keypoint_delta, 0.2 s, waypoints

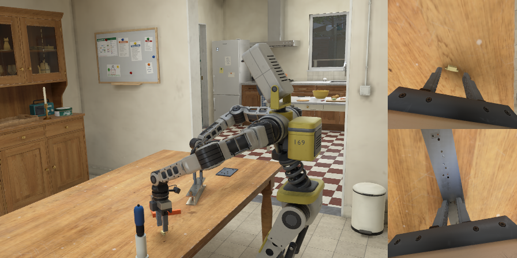R -2 661 1887, 0 100 0, -98 0 20, 20. L -156 681 1424, 0 100 0, 48 0 -88, 50. Base. Camera 1481, -1 19 98, 100 4 0

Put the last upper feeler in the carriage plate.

R499478500496500500505501498 L500500500 B500500500
